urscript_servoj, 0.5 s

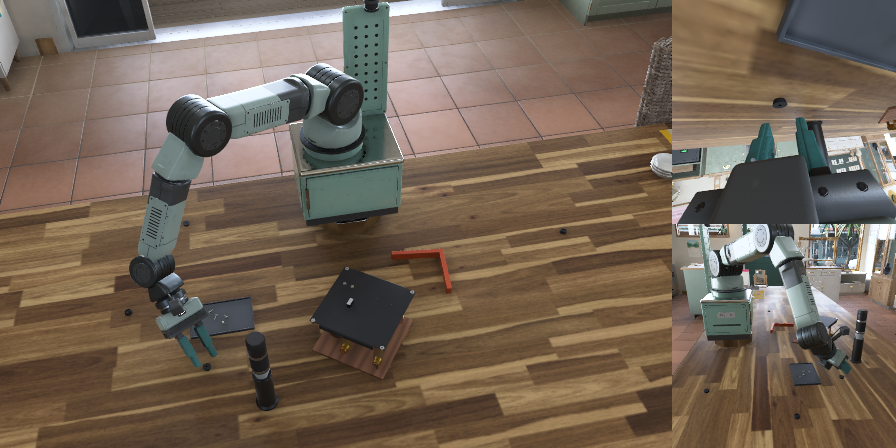R joints 56 69 0 83 68 49 37, 436 -399 46, 61 35 -71, -50 87 -1, 30. Camera 1272 -223 1213, -71 11 -70, 18 98 -3
servoj([0.9841, 1.2088, 0.0061, 1.4556, 1.1888, 0.8581, 0.6413])
rq_move(174)

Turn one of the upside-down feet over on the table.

servoj([0.9831, 1.2629, 0.0069, 1.4103, 1.1878, 0.8566, 0.6428])
